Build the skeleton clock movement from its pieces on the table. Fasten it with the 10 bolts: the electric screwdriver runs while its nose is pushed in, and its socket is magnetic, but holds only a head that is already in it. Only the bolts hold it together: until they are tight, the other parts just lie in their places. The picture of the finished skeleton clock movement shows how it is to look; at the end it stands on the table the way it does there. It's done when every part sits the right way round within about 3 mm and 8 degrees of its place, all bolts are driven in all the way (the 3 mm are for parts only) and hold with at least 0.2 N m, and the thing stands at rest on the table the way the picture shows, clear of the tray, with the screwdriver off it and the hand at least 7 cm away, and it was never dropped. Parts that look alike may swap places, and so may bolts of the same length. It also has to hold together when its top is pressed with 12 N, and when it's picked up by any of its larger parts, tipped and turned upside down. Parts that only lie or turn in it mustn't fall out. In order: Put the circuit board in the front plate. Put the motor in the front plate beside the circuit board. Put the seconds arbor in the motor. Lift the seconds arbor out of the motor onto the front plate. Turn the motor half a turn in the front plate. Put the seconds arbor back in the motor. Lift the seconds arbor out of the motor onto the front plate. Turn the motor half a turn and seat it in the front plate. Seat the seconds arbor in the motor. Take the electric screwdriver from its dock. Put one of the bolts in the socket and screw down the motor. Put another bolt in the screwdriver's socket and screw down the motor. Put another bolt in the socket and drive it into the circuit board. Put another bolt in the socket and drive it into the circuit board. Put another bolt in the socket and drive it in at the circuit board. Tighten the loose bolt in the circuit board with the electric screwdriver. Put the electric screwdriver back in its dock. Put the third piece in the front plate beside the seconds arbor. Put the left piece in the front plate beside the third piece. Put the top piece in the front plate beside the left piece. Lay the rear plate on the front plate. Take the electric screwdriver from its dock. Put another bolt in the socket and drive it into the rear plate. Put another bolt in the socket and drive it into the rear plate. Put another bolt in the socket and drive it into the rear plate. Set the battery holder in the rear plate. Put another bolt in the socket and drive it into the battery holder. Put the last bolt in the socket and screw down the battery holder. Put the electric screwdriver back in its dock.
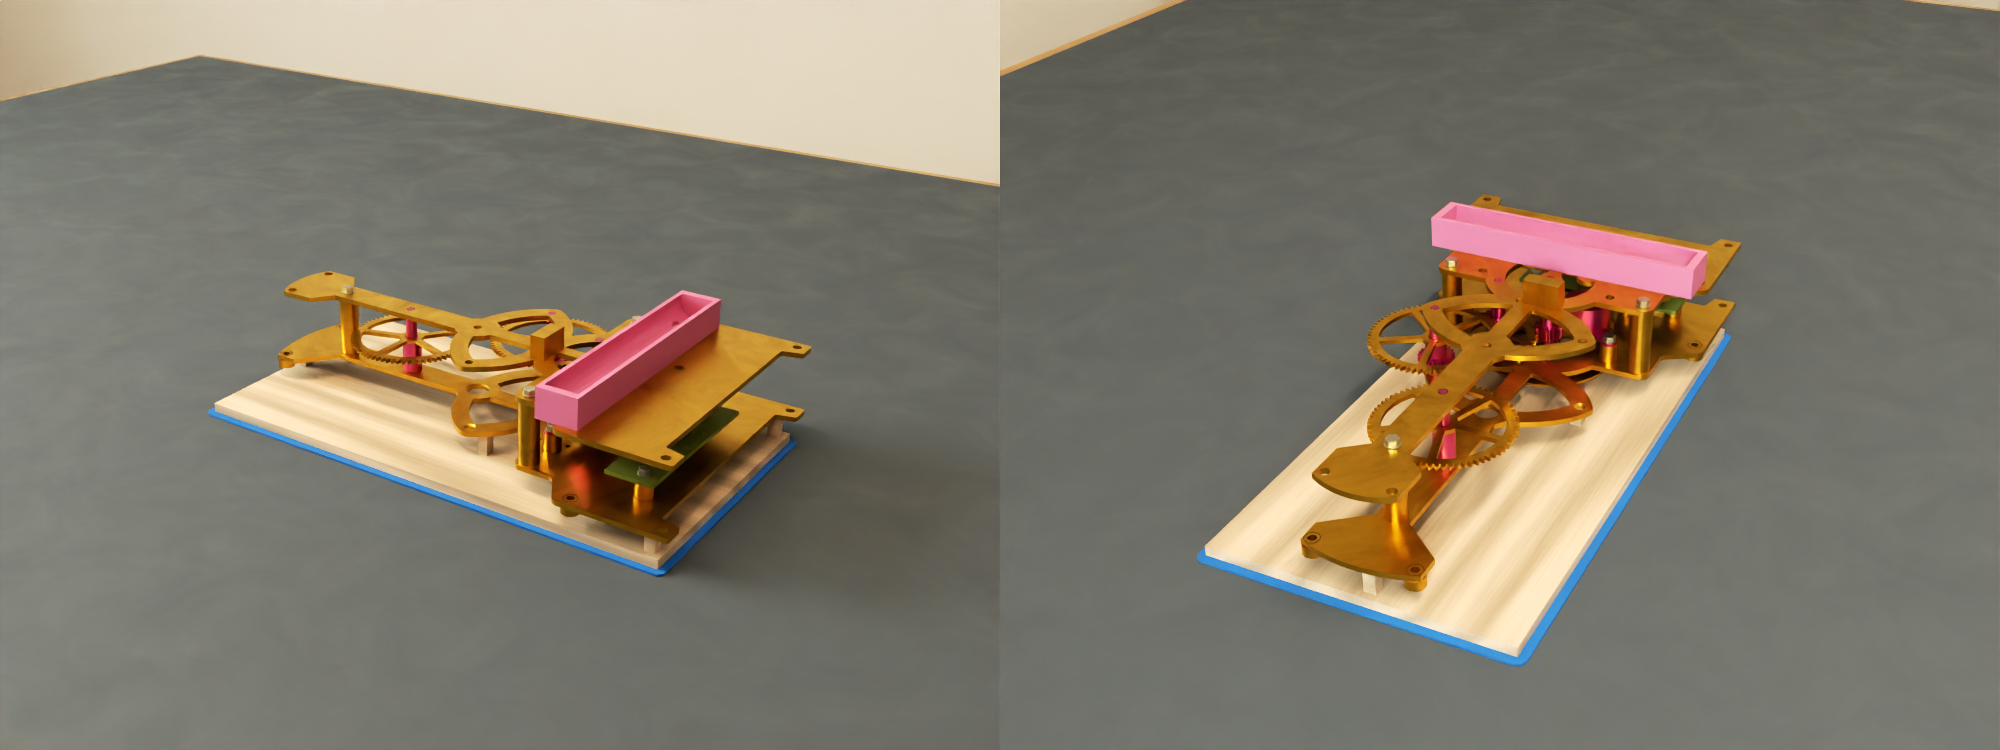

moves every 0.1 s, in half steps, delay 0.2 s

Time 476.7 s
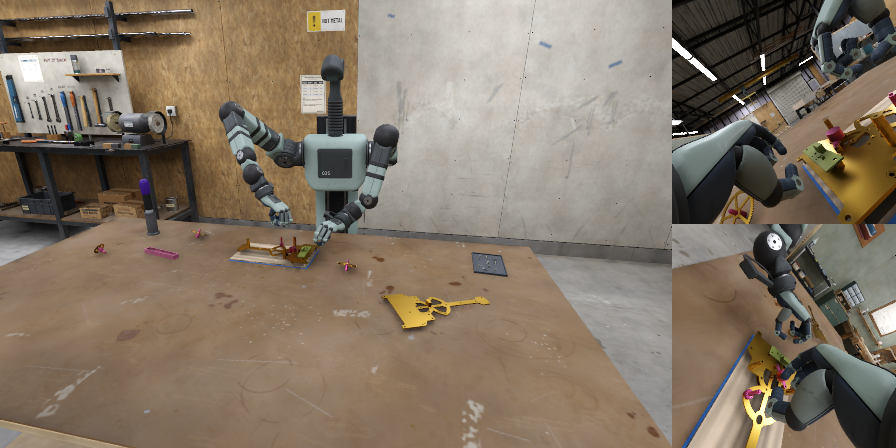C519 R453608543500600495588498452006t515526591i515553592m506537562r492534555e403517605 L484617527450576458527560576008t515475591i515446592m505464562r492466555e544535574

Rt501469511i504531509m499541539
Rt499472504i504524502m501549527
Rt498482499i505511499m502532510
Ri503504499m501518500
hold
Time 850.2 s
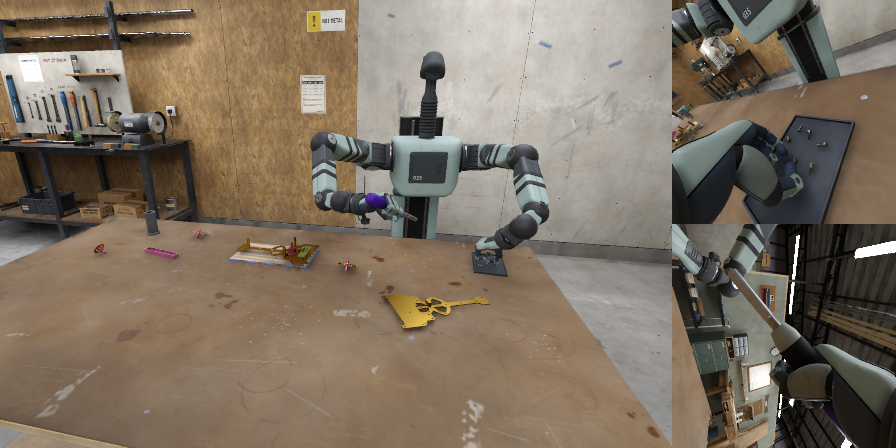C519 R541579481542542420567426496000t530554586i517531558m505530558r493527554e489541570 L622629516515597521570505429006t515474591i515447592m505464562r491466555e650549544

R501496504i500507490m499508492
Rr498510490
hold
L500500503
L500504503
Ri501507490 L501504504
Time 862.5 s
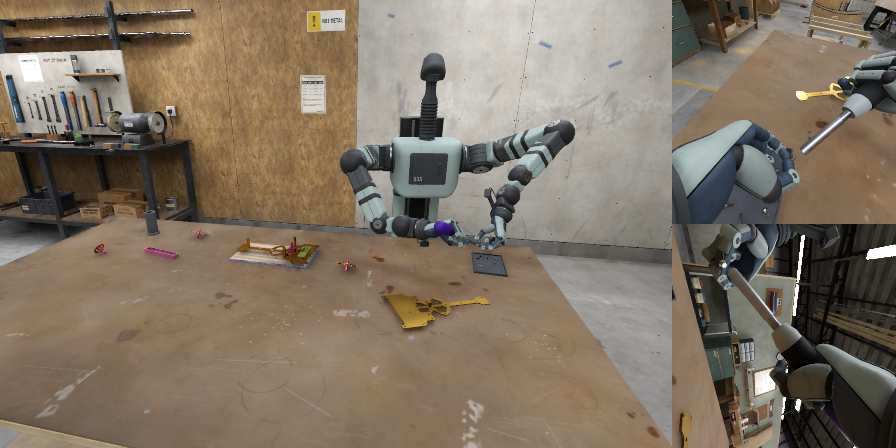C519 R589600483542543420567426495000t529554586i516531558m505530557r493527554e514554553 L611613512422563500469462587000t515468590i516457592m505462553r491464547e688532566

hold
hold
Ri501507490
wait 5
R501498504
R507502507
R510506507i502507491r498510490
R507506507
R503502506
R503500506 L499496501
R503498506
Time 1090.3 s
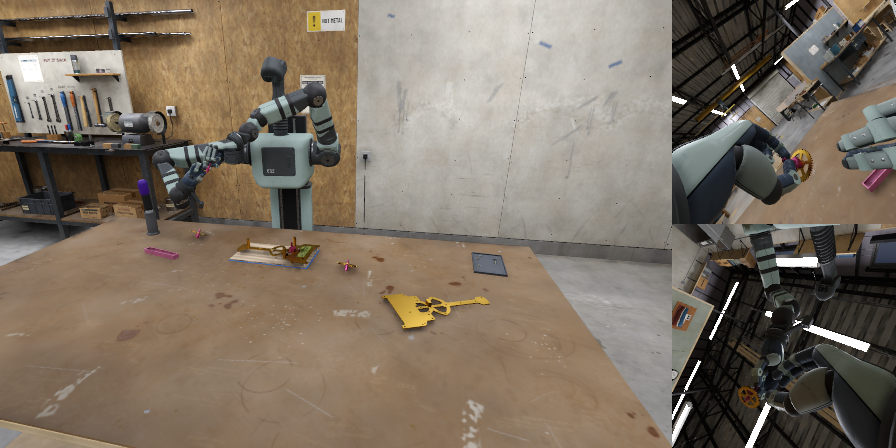C519 R382565571552475419542425551014t513526604i520553605m505553605r491534555e315567642 L392558557466586463545550574000t515470591i516455592m506462554r491464548e482501612

R532516481523504497500e504506490 L555502486501530490500
R545526474531506497500 L565506482503538486500
R553536468538508495500 L570512479502546483500
R560546461547510495500 L576522479501550482500
R567552453549510495500 L583530480498550482500
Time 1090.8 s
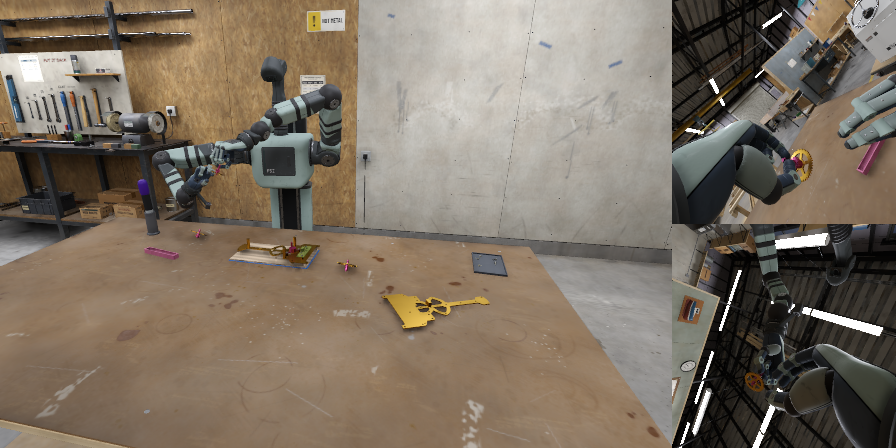C519 R390571565548490413542415533014t513526604i520553605m505553605r491534555e316568638 L404559553467590473567543560000t515470591i516455592m506462554r491464548e502505607

R570552451551512496500 L584538479500550480500
R570550451552512495500 L584542476502552480500
R568546452554512493500 L582546476502552480500
R571542452554512493500 L580550477500552480500
R573542450552512495500e551490435 L576556479500552480500
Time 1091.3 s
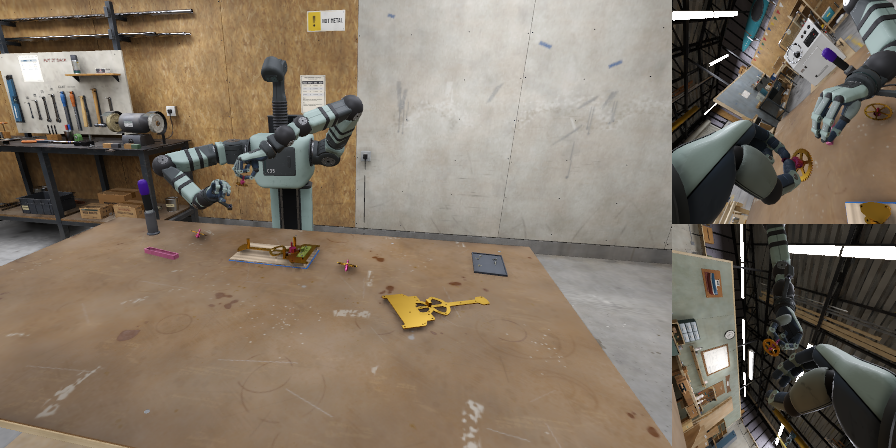C519 R407586551540530413537408486014t513526604i520553605m505553605r491534555e325570621 L426569547474596487594528521000t515469591i516455592m506462554r491464548e516515601

R575546448554512496500 L576562479502552480500
R573550448554512493500 L577570480502550480500
R567550448551512493500e560472446 L577578480500548480500
R557546455547510495500 L569578483501544482500t501496498i501504498e467548462
R546538461542510496500e550486465 L558572486501538484500
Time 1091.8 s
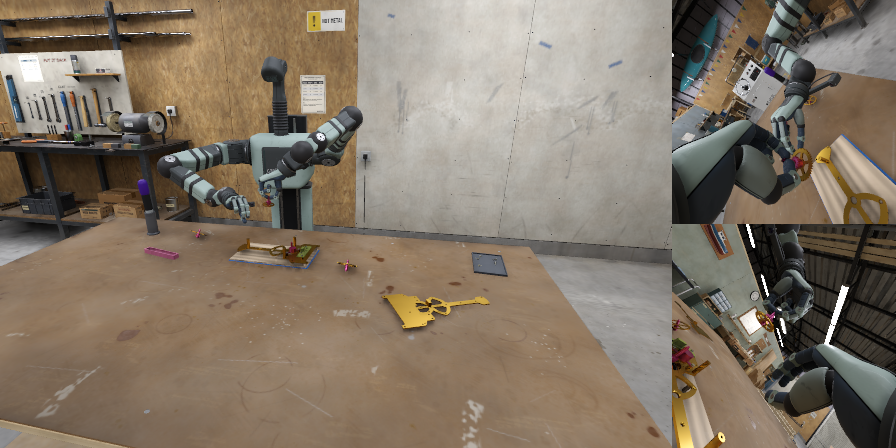C519 R429603536535569437527428436014t513526604i520553605m505553605r491534555e340565604 L450589540490599497595509470000t515469591i516455592m506462554r491464548e511525593

R535524472532508498500 L537556491500526489500
R524520484524504498500 L520546497501514493500
R517506491514502497500 L506526500500506497500
R510506498 L501516501499502499500
R506502500503500500500
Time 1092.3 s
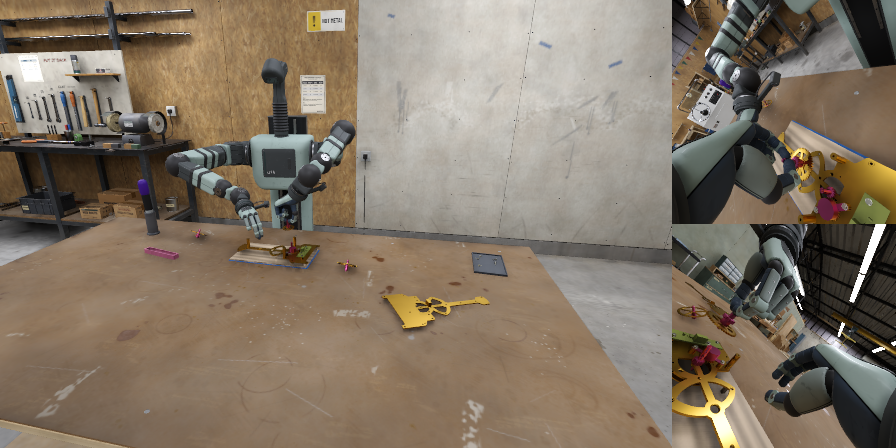C519 R437610529534582455521446418014t513526604i520553605m505553605r491534555e350563597 L459603537498600499587501451000t515469591i516455592m506462554r491464548e506534587

L499500501
hold
hold
hold
hold
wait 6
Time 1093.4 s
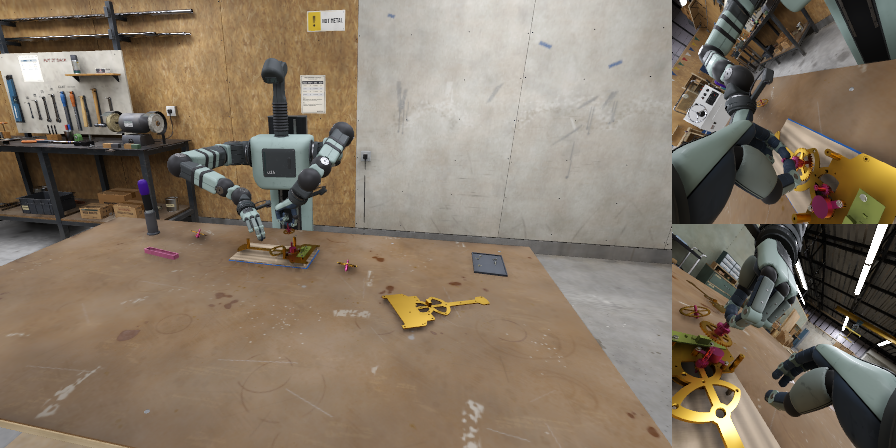C519 R438610529534583456521448417014t513526604i520553605m505553605r491534555e351563597 L459605537498600498587501450000t515469591i516455592m506462554r491464548e505534587

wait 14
L499500504
L496506507t501496498
L493516510501500501500
L493532507
L496542501
L499542501
L501536504
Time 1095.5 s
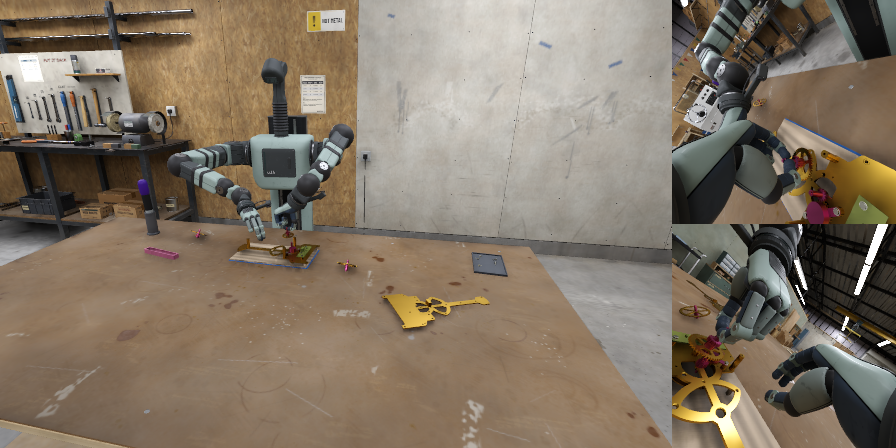C519 R438610529534583456521448417014t513526604i520553605m505553605r491534555e351563597 L458611537498600499587502450000t515469591i516455592m506462554r491464548e504537586

L500528506
L500520506
L500510503
hold
hold
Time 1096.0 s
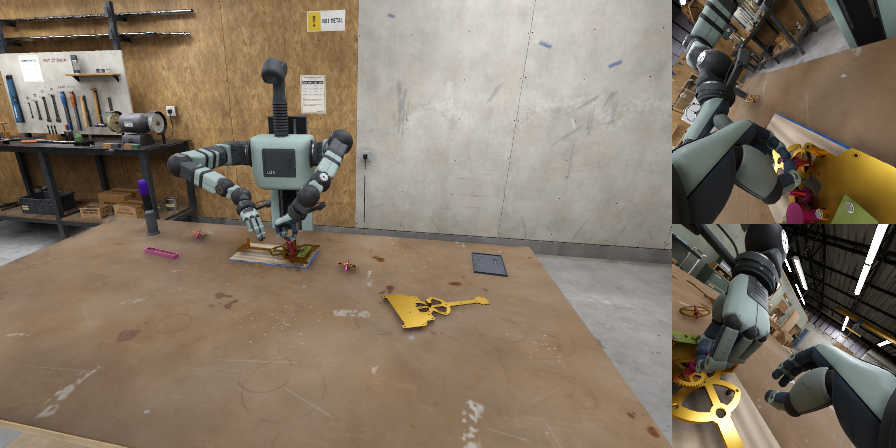C519 R438610529534583456521448417014t513526604i520553605m505553605r491534555e351563597 L458619538498600499587502450000t515469591i516455592m506462554r491464548e504541585

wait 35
L500498503499498501500
L499498504496494501500
R500498503 L499498504493492504500
L500498503492490506500
L501500501490488507500
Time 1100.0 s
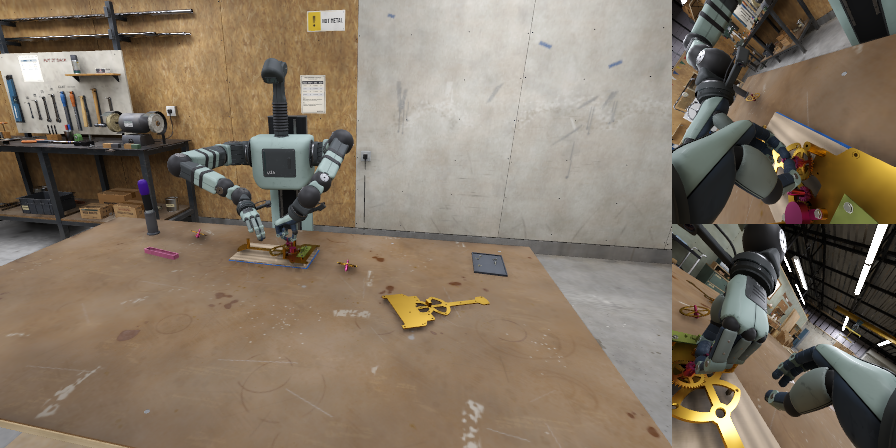C519 R438610528534583456521448417014t513526604i520553605m505553605r491534555e351563597 L458618538497600497588502453000t515469591i516455592m506462554r491464548e506539585

L501498501489488506500
L500498503490490504500
L500498503493492504500
L500498503
L500498503499498501500
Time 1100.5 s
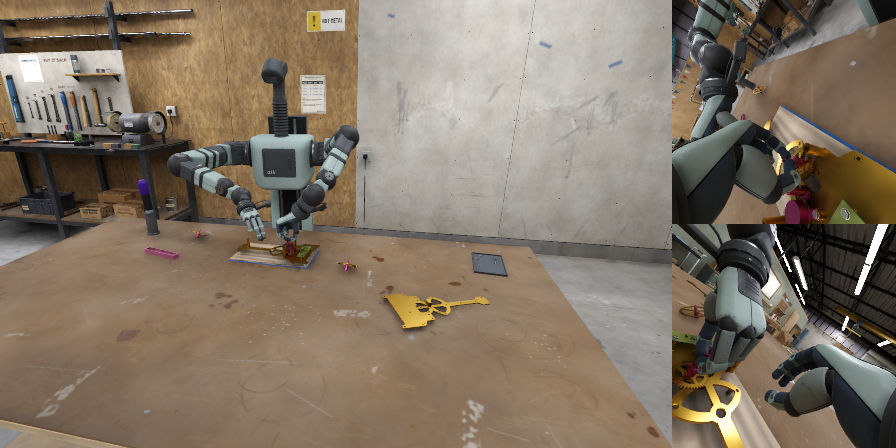C519 R438610529534583456521448417014t513526604i520553605m505553605r491534555e351563597 L458619538492599488592503462000t515469591i516455592m506462554r491464548e511536588

hold
hold
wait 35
L501498501499498499500
L504498501
L506498503497498500500
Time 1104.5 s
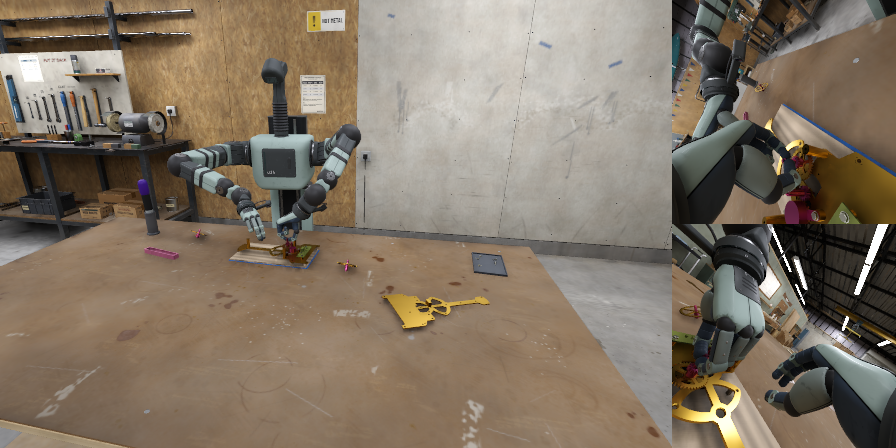C519 R438610529534583456521448417014t513526604i520553605m505553605r491534555e351563597 L458619538491599487593503463000t515469591i516455592m506462554r491464548e511536588

L509500503
L509500503497498500500
L506498503
L503498500499498501500
L503498497
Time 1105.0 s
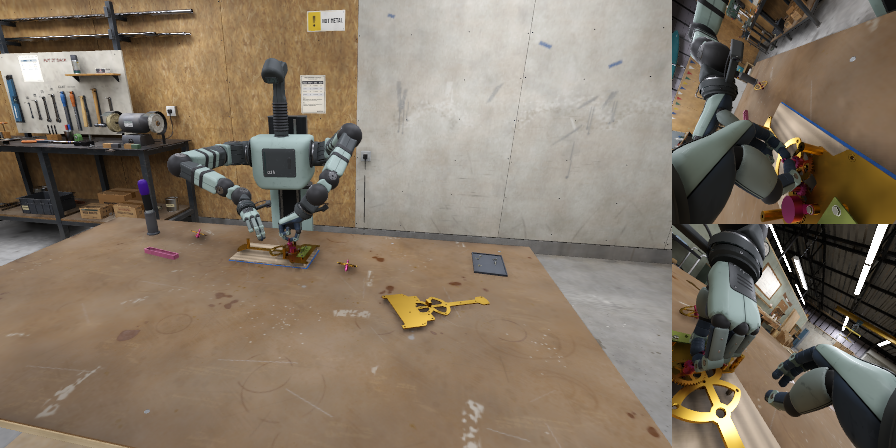C519 R438610529534583456521448417014t513526604i520553605m505553605r491534555e351563597 L460619538492598485594502465000t515469591i516455592m506462554r491464548e513535589

hold
hold
hold
hold
hold
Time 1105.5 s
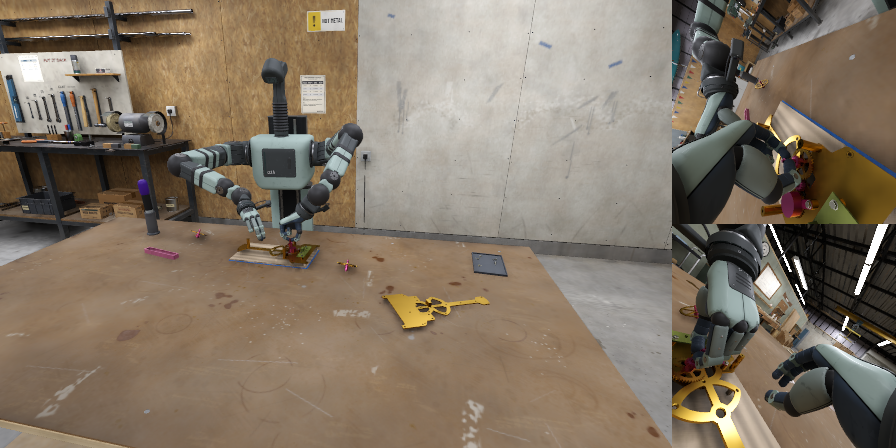C519 R438610529534583456521448417014t513526604i520553605m505553605r491534555e351563597 L460619537491598485594503465000t515469590i516455592m506462554r491464548e513535589

hold
hold
hold
hold
hold
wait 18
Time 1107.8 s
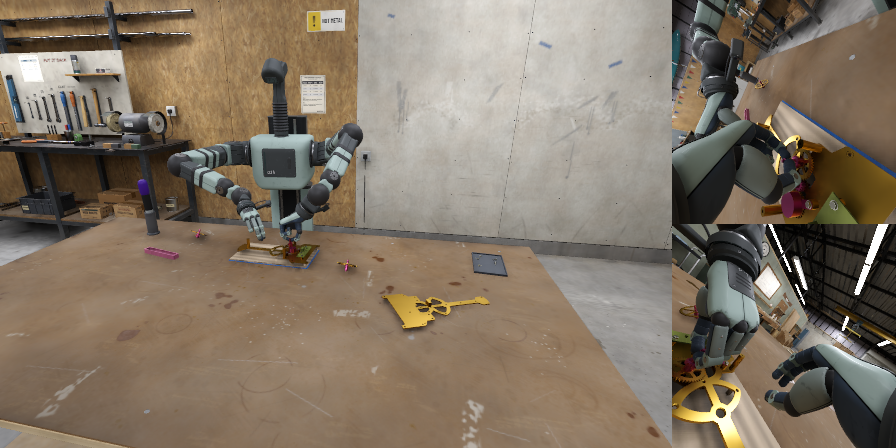C519 R438610529534583456521448417014t513526604i520553605m505553605r491534555e351563597 L460619537491598485594503465000t515469590i516455592m506462554r491464548e513535589

hold
hold
hold
hold
hold
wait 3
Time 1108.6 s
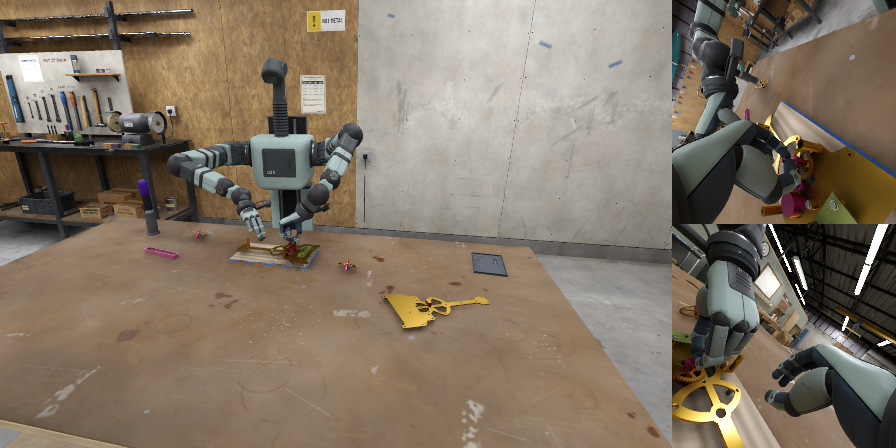C519 R438610529534583456521448417014t513526604i520553605m505553605r491534555e351563597 L460619537491598485594503465000t515469590i516455592m506462554r491464548e513535589

hold
hold
hold
L500498500
hold
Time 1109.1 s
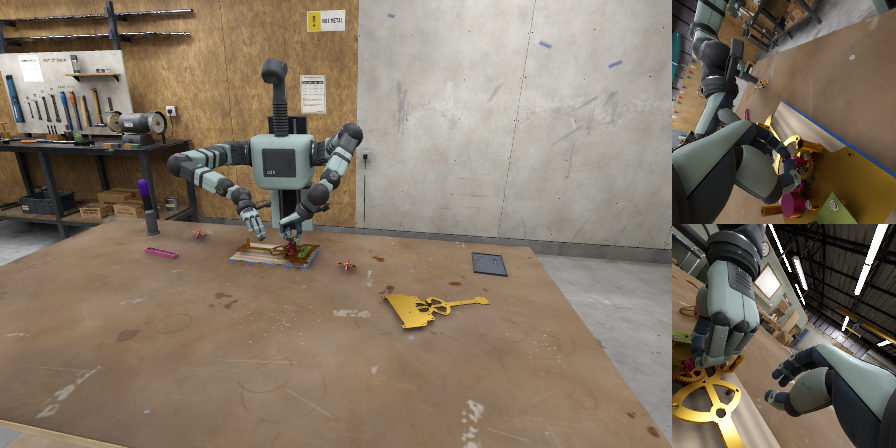C519 R438610529534583456521448417014t513526604i520553605m505553605r491534555e351563597 L460619537491598485594503465000t515469590i516455592m506462554r491464548e513535589

L499500501
L499502501
L499502501
L499502504
hold
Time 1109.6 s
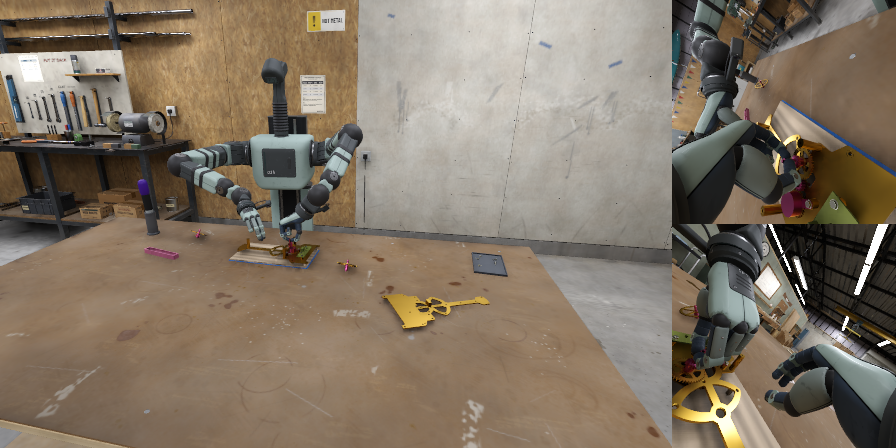C519 R438610529534583456521448417014t513526604i520553605m505553605r491534555e351563597 L460619537491598485594503465000t516469590i516455592m506462554r491464548e513536588

hold
hold
hold
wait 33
L499500501
L500498500
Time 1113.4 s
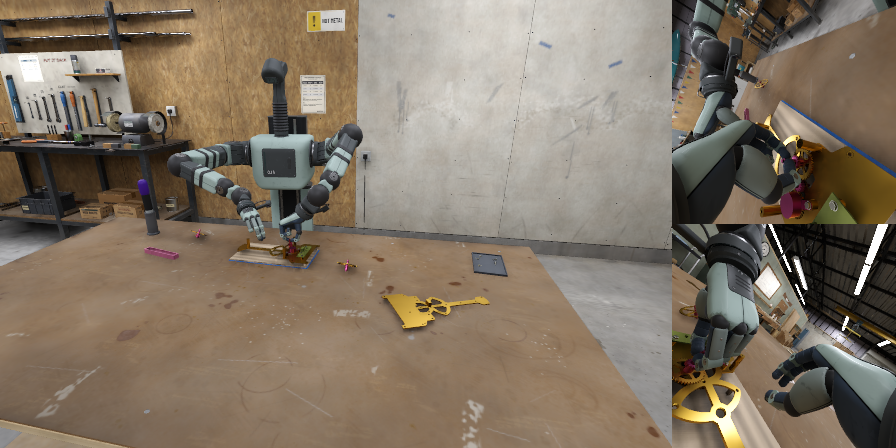C519 R438610529534583456521448417014t513526604i520553605m505553605r491534555e351563597 L460619537491598485594503465000t515469590i516455592m506462554r491464548e513536589

hold
hold
hold
hold
hold
hold
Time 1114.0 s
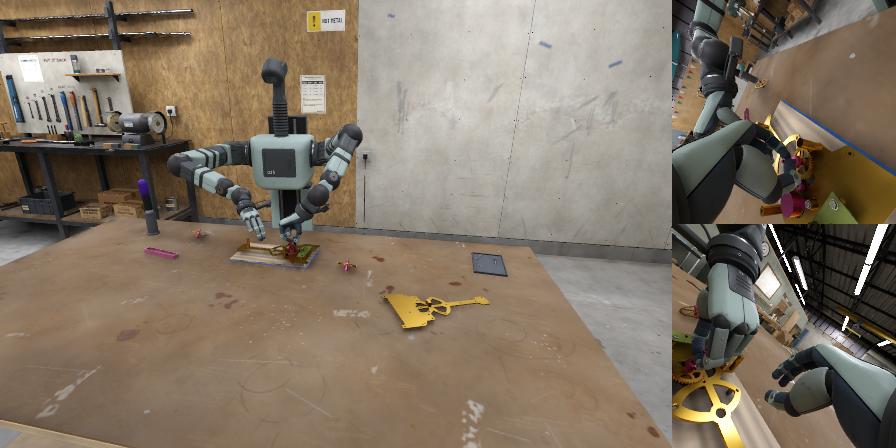C519 R438610529534583456521448417014t513526604i520553605m505553605r491534555e351563597 L460619537491598485594503465000t515469590i516455592m506462554r491464548e513536588

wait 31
L500498503499500499500
hold
L500498503497500500500
L500498503494500500500
L501498504494500500500
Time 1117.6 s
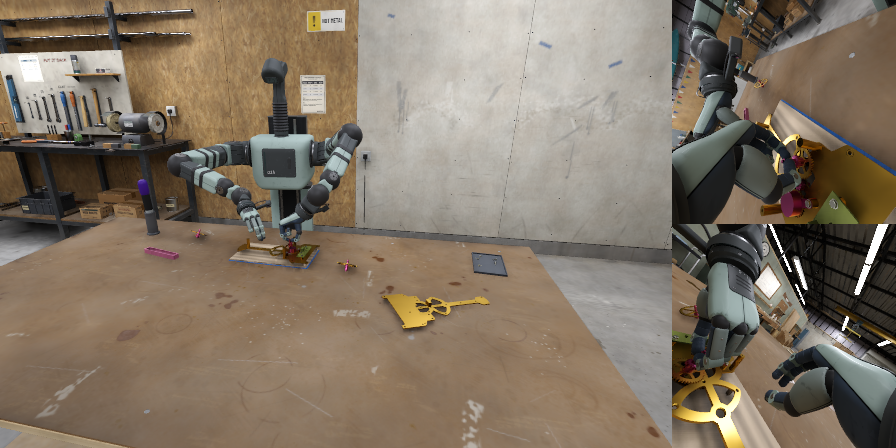C519 R438610529534583456521448417014t513526604i520553605m505553605r491534555e351563597 L460619537492598483594502465000t515469590i516455592m506462554r491464548e513535589

L501496504494500500500
L501498504493500502500
L499498504493500502500
L499498504494500500500
L500498503494500500500
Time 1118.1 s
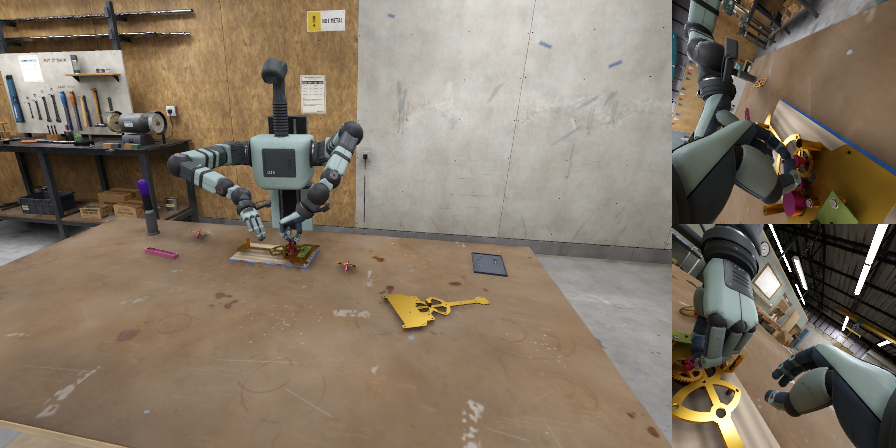C519 R438610529534583456521448417014t513526604i520553605m505553605r491534555e351563597 L460619537491597478594501465000t515469590i516455592m506462554r491464548e514533590

L500498503494500500500
L500498503
L501498504497500500500
hold
hold
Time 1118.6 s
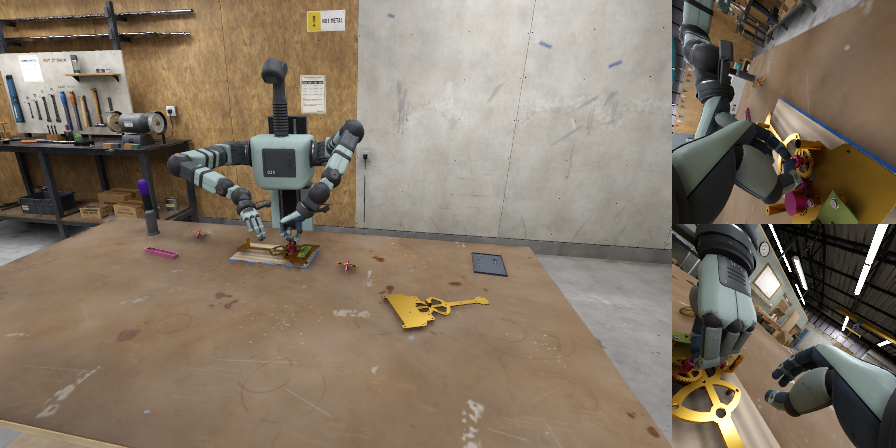C519 R438610529534583456521448417014t513526604i520553605m505553605r491534555e351563597 L460619537491596474594500465000t516469590i516455592m506462554r491464548e514532591

hold
hold
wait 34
L500500503497498500500
L499500504496496501500
L499498504496496501500
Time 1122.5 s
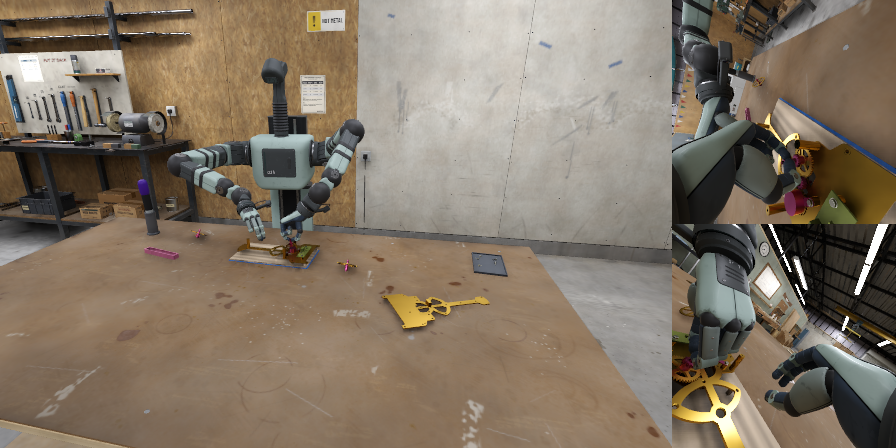C519 R438610529534583456521448417014t513526604i520553605m505553605r491534555e351563597 L460619537491596472594500466000t516469590i516455592m506462554r491464548e515532591

L499498504496496501500
L500498503496496501500
L500498503496496501500
L500498503494496500500
hold
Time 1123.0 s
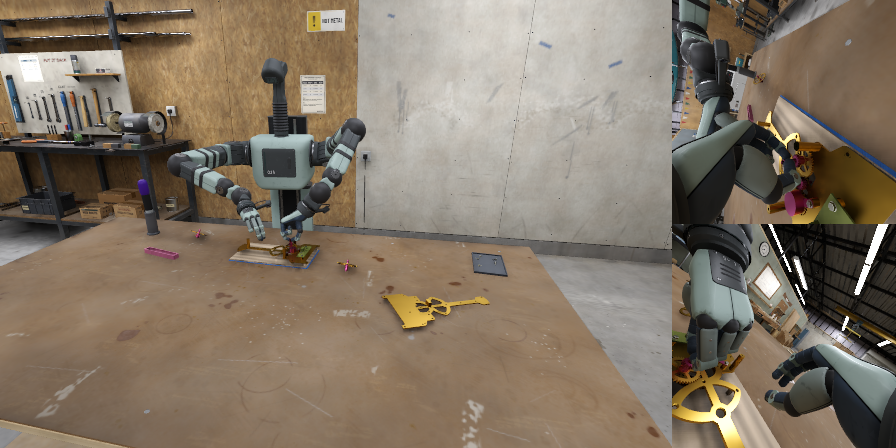C519 R438610529534583456521448417014t513526604i520553605m505553605r491534555e351563597 L460619537490595469595500469000t516469590i516455592m506462554r491464548e516531592

L499498501496498501500
L499498501496496501500
L499498501496496501500
L500498500494496500500
L501498501494496500500
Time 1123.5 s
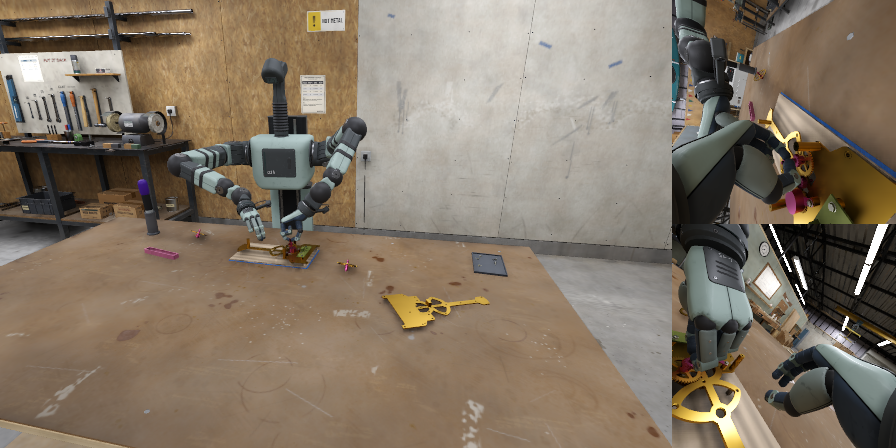C519 R438610529534583456521448417014t513526604i520553605m505553605r491534555e351563597 L460619537491593465596499473000t516469590i516455592m506462554r491464548e517530593

L500498503496496501500
L500498503496496501500
L500498503494496503500
L500500503496496501500e510506501
L499500501496496501500
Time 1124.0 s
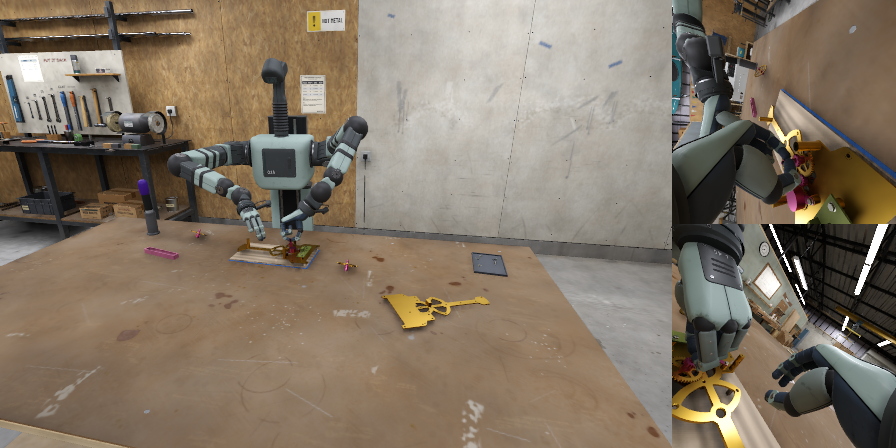C519 R438610529534583456521448417014t513526604i520553605m505553605r491534555e351563597 L460619537491591460597500476000t516469590i516455592m506462554r491464548e518529594

L499498501494498500500
L499498504494498500500
L499498504496496501500
hold
L500496500
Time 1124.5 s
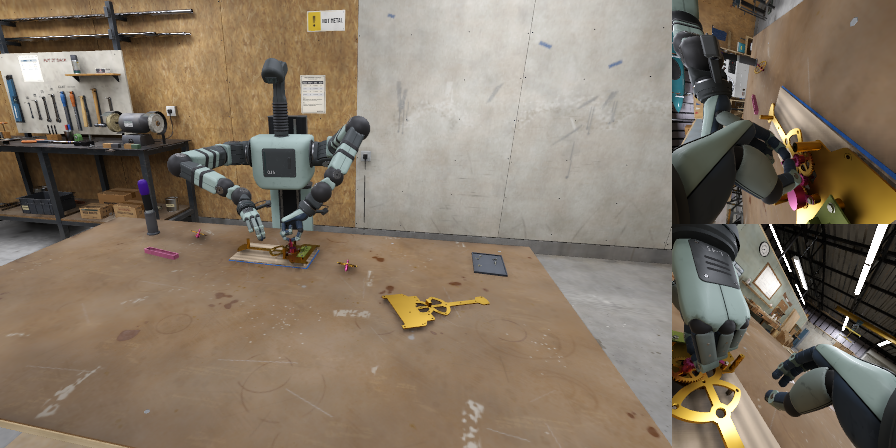C519 R438610529534583456521448417014t513526604i520553605m505553605r491534555e351563597 L460619537491590457598500479000t516469590i516455592m506462554r491464548e520529594

hold
hold
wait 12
Li500504498
hold
hold
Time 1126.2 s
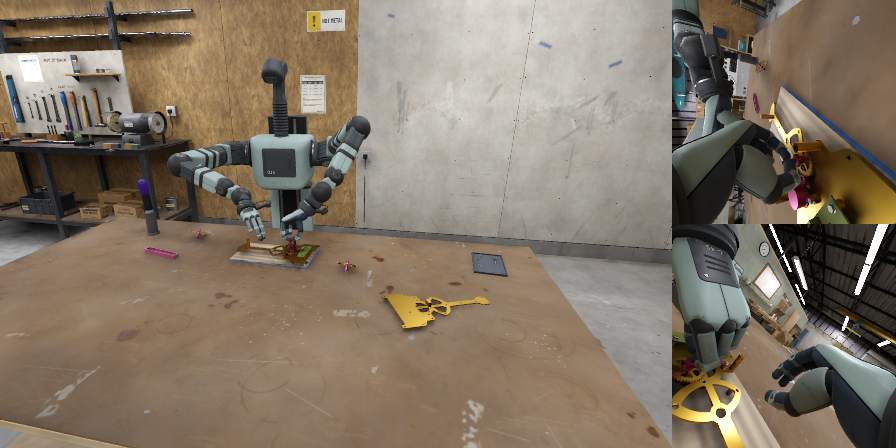C519 R438610529534583456521448417014t513526604i520553605m505553605r491534555e351563597 L460618537491590456598500480000t516469590i516455592m506462554r491464548e520529594

hold
hold
hold
hold
hold
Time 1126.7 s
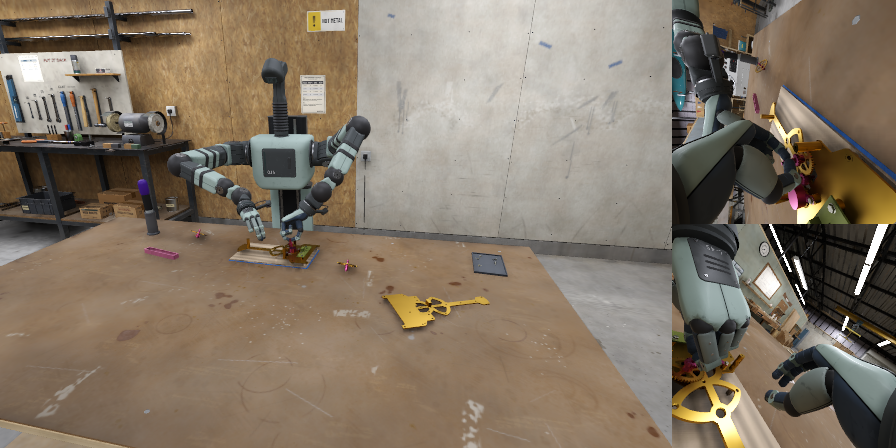C519 R438610529534583456521448417014t513526604i520553605m505553605r491534555e351563597 L460618537491590456598500480000t516469590i516456592m506462554r491464548e520529594

hold
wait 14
L500498503497498500500
hold
L500500503500498500500
L499500501500496500500
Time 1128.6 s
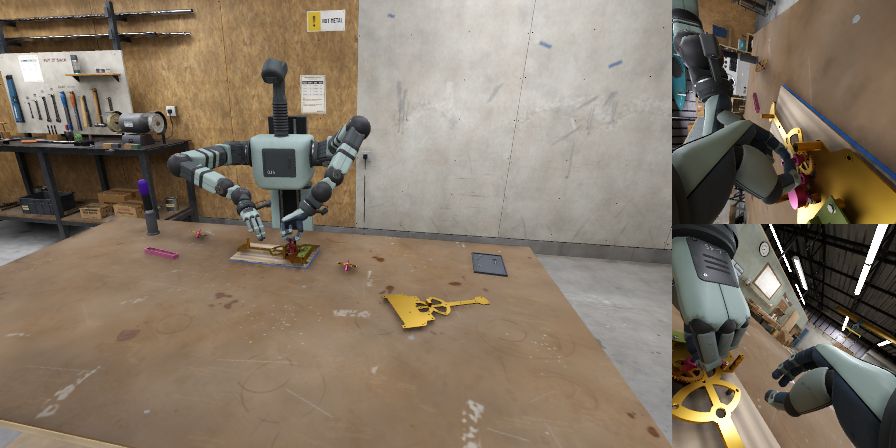C519 R438610529534583456521448417014t513526604i520553605m505553605r491534555e351563597 L460618537491589455598500481000t516469590i516456592m506462554r491464548e520529595

L499498501500496500500
L497498503500496500500t500496498
L497498503500496500500
L499498501500496500500
L500498500500496500500
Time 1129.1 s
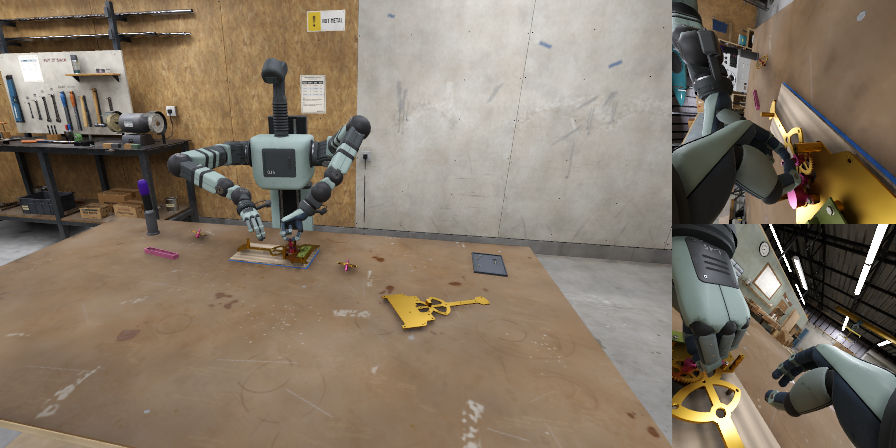C519 R438610529534583456521448417014t513526604i520553605m505553605r491534555e351563597 L460619537493589455599500484000t515469590i516456592m506462554r491464548e520529595

hold
L499500501500498500500
hold
hold
hold
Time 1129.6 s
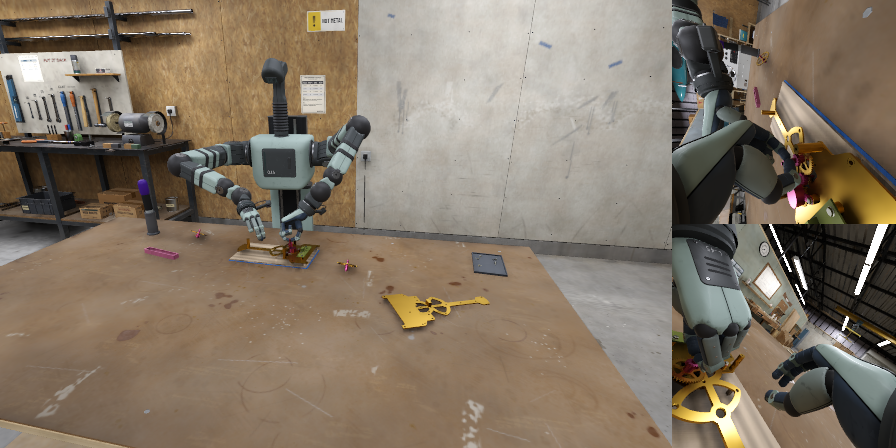C519 R438610529534583456521448417014t513526604i520553605m505553605r491534555e351563597 L460619536494589455599500486000t515469590i516456592m506462554r491464548e520529595

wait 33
L500498503499500499500
hold
L500496503499500499500
L500496503496498499500
L500498503494498500500
L499500504494498500500
L497500503496498499500
